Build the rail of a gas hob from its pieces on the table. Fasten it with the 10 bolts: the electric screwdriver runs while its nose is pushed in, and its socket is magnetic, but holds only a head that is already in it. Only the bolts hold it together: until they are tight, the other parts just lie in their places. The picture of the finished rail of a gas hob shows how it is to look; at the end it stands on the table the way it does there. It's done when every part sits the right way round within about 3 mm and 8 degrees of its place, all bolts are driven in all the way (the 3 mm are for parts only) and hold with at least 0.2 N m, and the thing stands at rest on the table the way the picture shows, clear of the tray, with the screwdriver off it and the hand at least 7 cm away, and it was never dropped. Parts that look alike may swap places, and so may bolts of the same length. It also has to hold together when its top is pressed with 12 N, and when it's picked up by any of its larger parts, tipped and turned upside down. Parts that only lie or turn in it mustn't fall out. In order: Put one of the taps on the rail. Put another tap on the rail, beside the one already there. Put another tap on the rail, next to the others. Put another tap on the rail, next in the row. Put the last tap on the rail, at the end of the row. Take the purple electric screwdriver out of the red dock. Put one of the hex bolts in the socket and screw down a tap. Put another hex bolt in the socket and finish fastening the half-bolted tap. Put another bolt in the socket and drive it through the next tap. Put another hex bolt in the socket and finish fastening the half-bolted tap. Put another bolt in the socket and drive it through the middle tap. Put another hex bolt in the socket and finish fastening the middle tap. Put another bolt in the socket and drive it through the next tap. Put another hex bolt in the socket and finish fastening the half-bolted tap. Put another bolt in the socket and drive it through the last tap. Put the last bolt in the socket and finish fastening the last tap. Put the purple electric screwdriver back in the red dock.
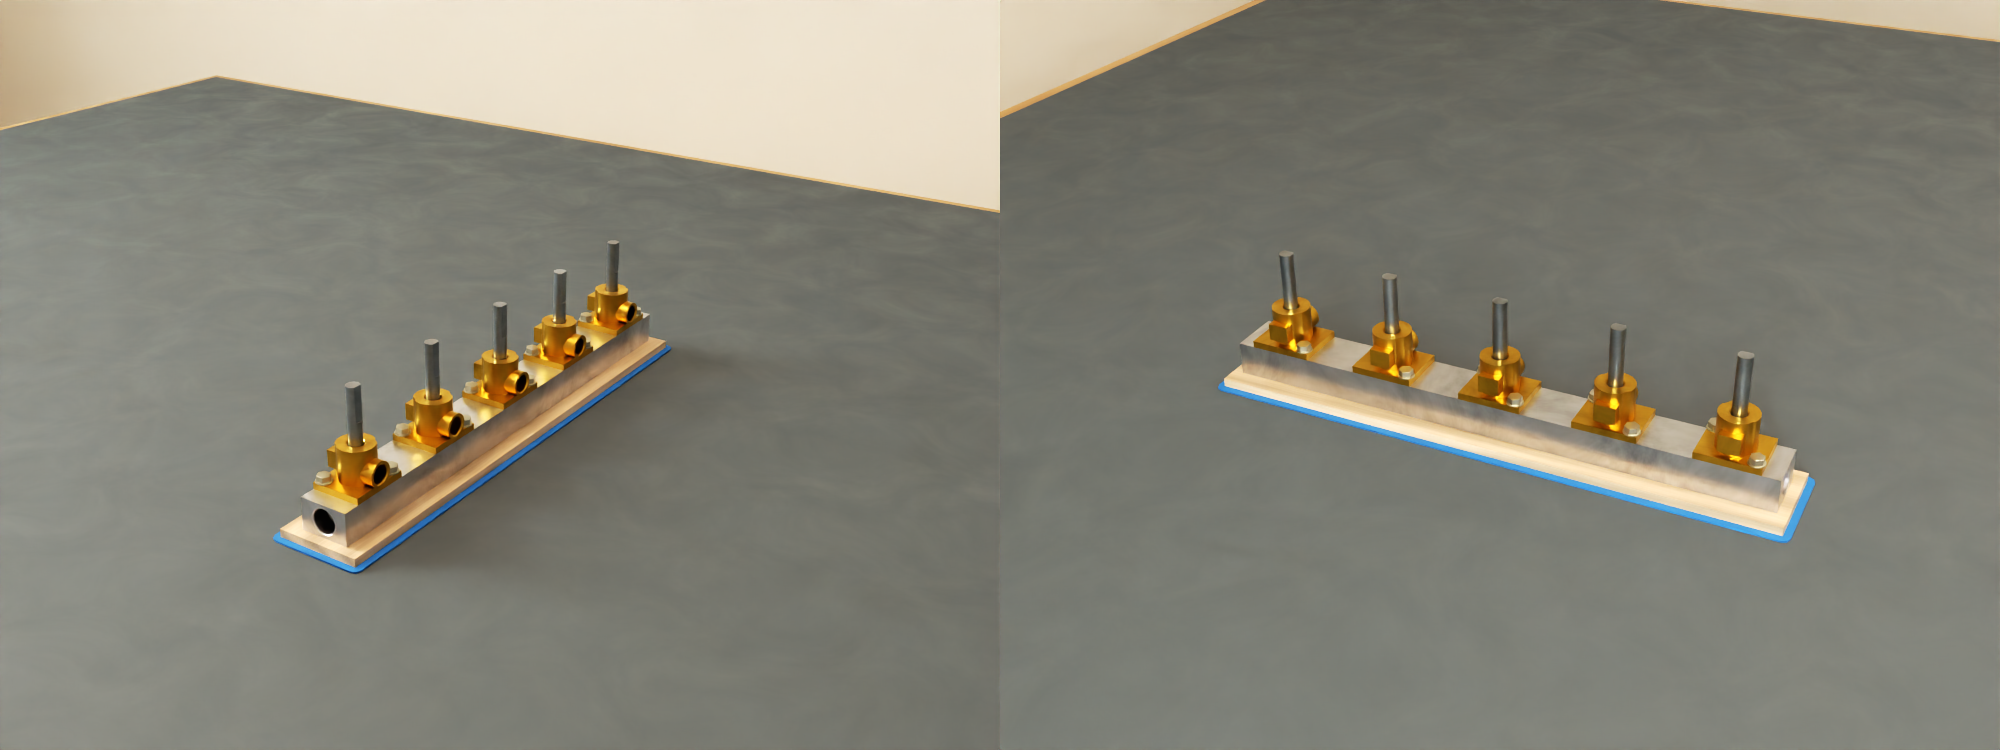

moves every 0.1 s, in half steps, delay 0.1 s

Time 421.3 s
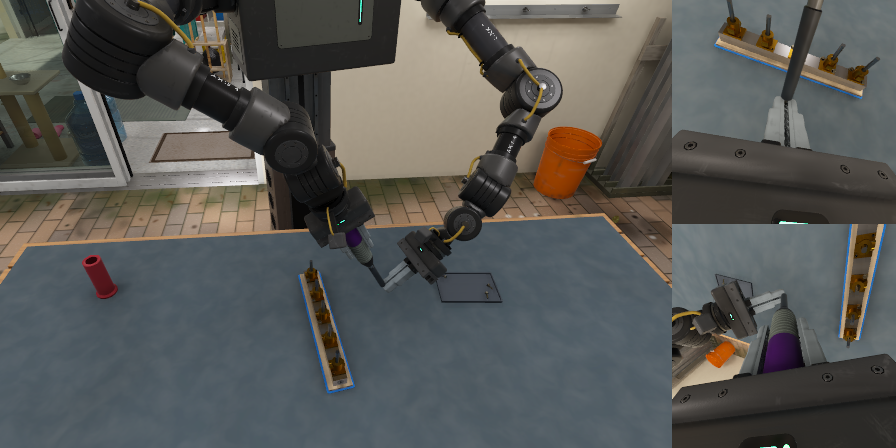C539 R513635396540590517417544464031e434535379 L528670403427562471463500593003e605585464

R496502499498498499500
R500500500
hold
hold
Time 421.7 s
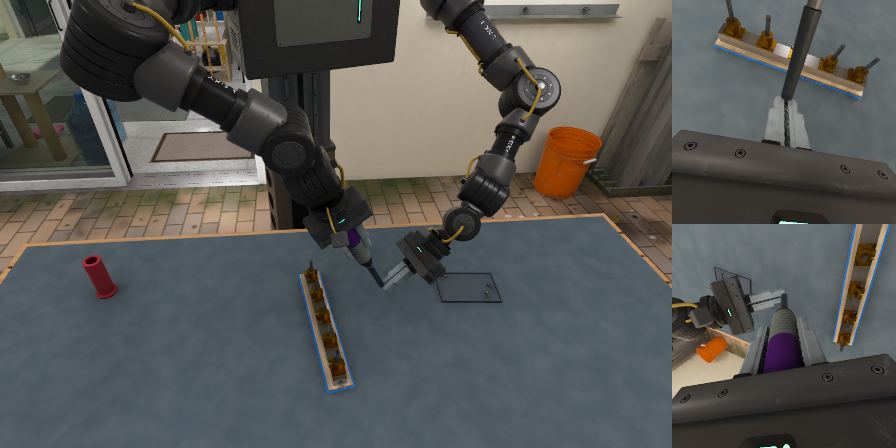C539 R513635396540590517418544463031e434536379 L528670403427562471463500593003e604585464

hold
hold
hold
hold
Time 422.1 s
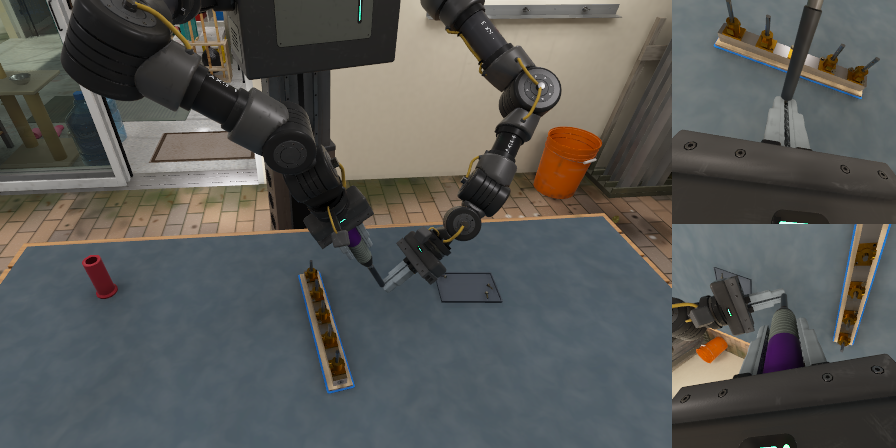C539 R513635396540590517418544463031e434536379 L528670403427562471463500593003e604585464

hold
hold
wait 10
L500500500499500502515
L500500500499500502512
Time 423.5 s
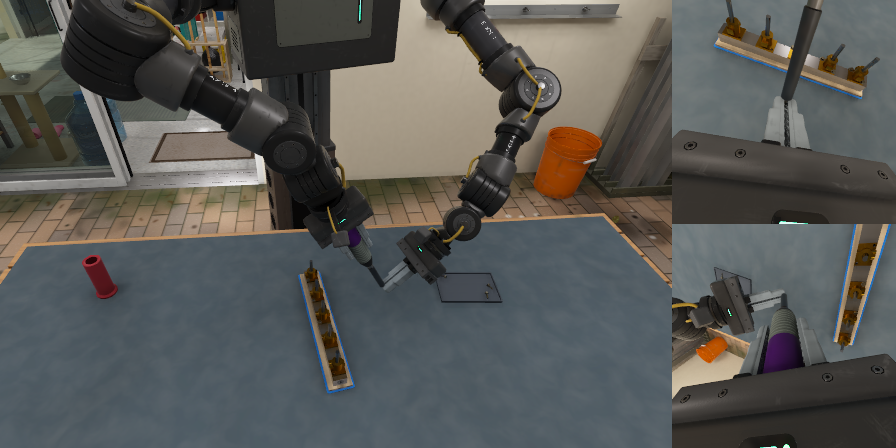C539 R513635396540590517418544463031e434536379 L528670403427562471463500593003e604585464

hold
hold
R499496502 L504500501
R494484498501504503500 L514494508
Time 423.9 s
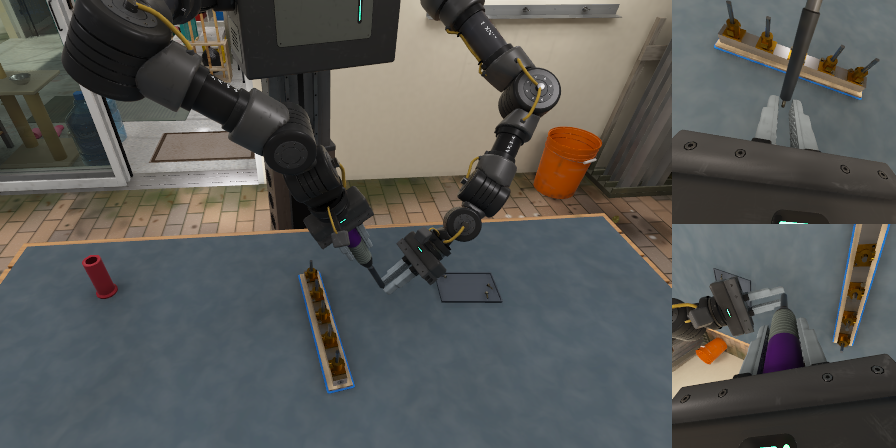C539 R513635396540590516418543463031e434536379 L528670403427561471463500593015e604586464

R488474493503510503500 L527488513503498499497
R485474490508526512500 L543488517519484501507
R483484489514544518500 L550492515535470505500
R485492488517560524500 L547498512547458507500
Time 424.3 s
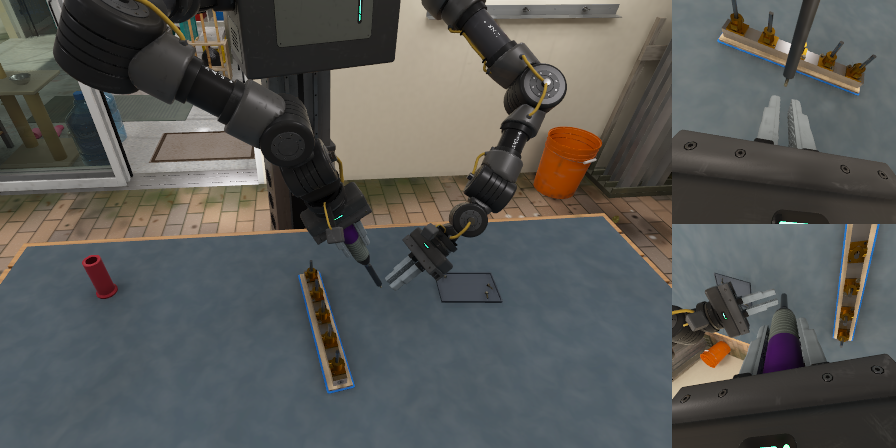C539 R511632395538591516414541471031e433533378 L533668404428563471459496591012e608584467

R484498485516566525500 L542504508553450508500
R487500484515570527500e527492502 L538508508555446508500
R485500483513570527500 L536508507553444508500e512502518
R486498486510570523500e527494502 L536506505549444506500
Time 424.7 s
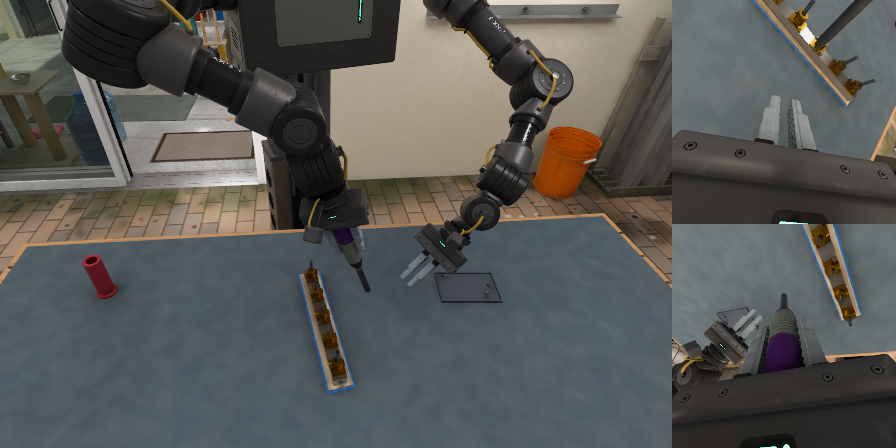C539 R508631392528595511405526515031e436532379 L541669406434569471434465567012e612583471

R484502485508572523500 L538508508549442506500e517510517
R488496482507572522500e528492504 L536500505547442507500
R483504487506572524500 L536510512548440508500e512512518
R489498485503572520500 L537502504544440508500
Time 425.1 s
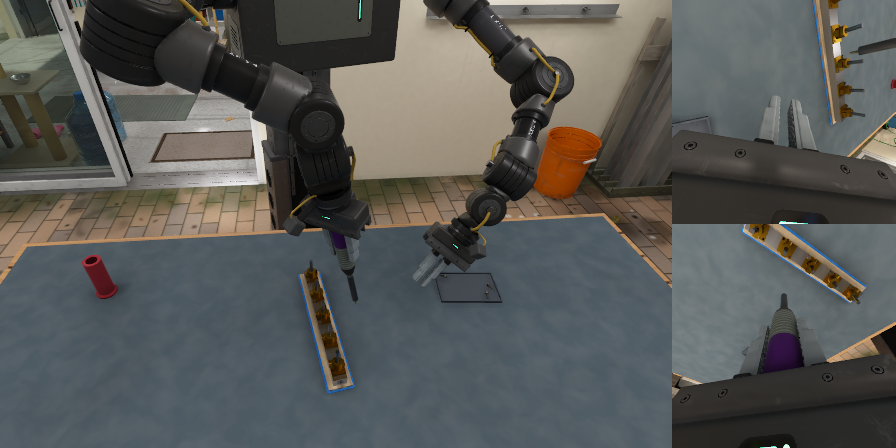C539 R505632389516599507420509560031e441532379 L548671408442576471419446522012e614583474

R485510488501572520500 L538510508544438508500
R487508484498566516500e528506504 L537502504540436507500
R486518486496558516500 L536506505540436507500e506504513
R487534489498540510500 L536506505538434506500
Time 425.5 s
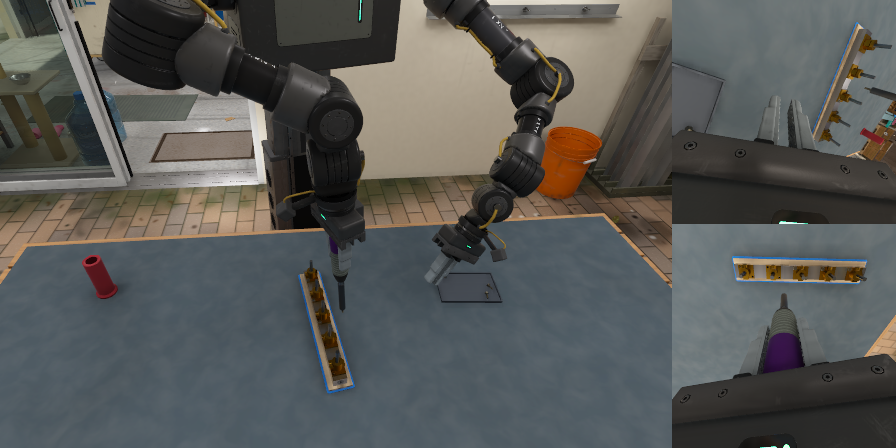C539 R502633385503600502461500592031e447533380 L557671409451582471426443465012e615583478

R490548492498524506500 L538510508538434506500
R497538492e509524504 L537502504534434507500
R497530497 L536506507534432507500e502506511
R498516499 L536506507531430508500
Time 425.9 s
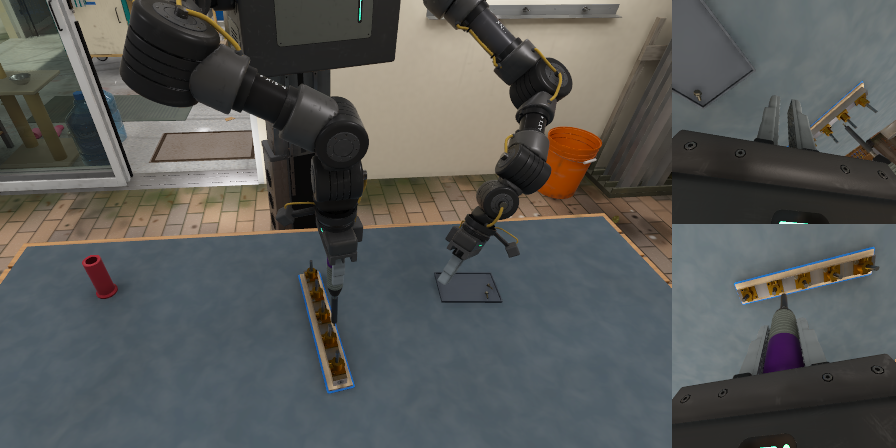C539 R500641383500600500476500597031e449539381 L564672410459587472450453428012e616585480

L537508510529430507500
R501494498500500500500 L538502506528430506500
L538506506528430506500
L536506505526428506500
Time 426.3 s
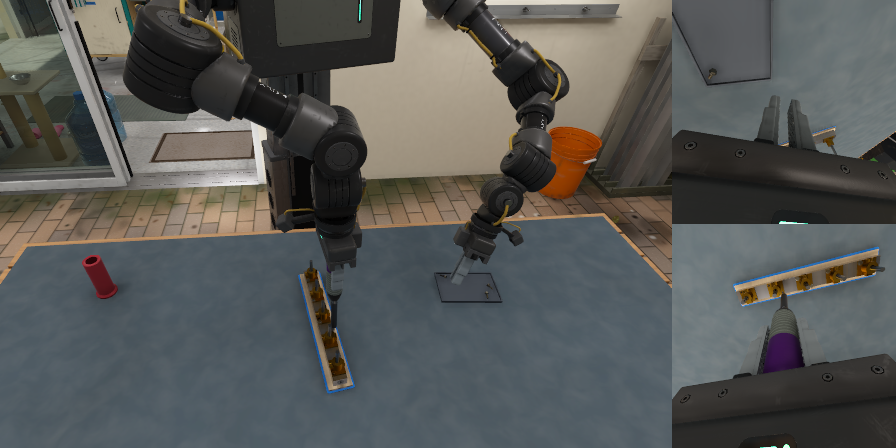C539 R500643383500600500475500597031e449541381 L571673411468591473493469405012e617587483

R499498502 L536506505524428505500
L536504507522428504500
L538504508519426505500
L538504508516426504500
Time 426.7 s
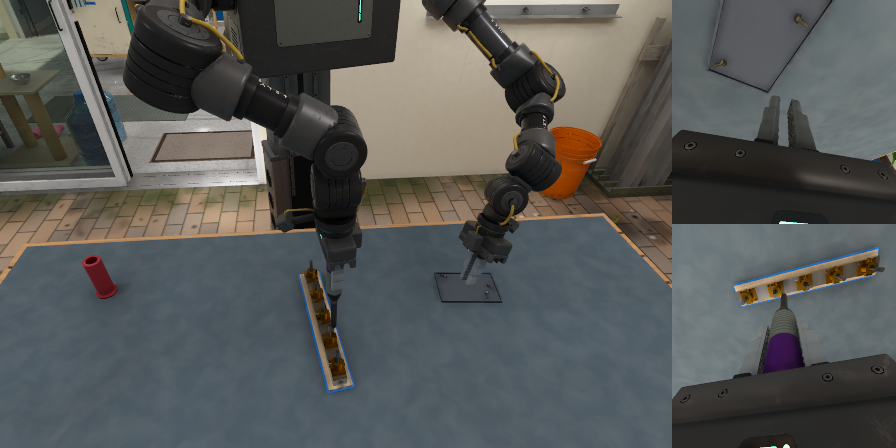C539 R500643383500600500476500597031e449541381 L578675412478594475540485410012e616589484

L538504506516426504500
L536506505514426503500
L536506505511426504500e497508503
L534510507509428504500
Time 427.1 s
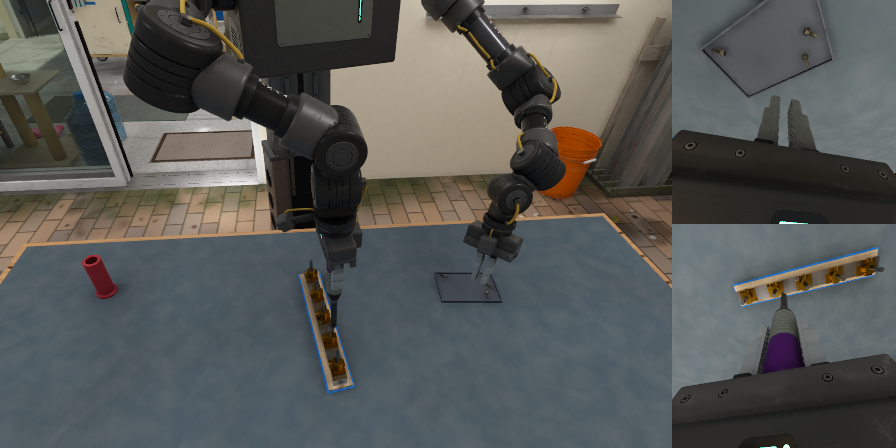C539 R500643383500600500475500597031e449541381 L586675414488596476580495440012e615592486

L534510507507432503500
L528518506506442502500
L522524504504454501500
L512528502502472501500
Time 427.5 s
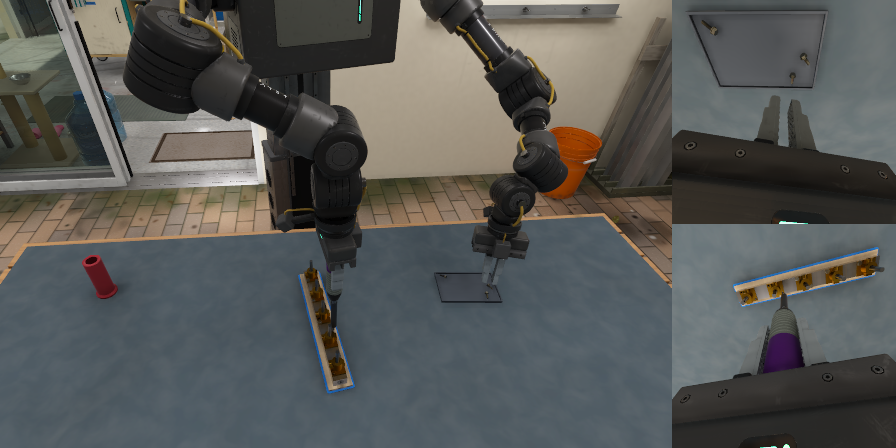C539 R500643383500600500475500597031e449541381 L593679415497597477599500485012e613595488

L506524500500488500500
L504516501
hold
L499500502
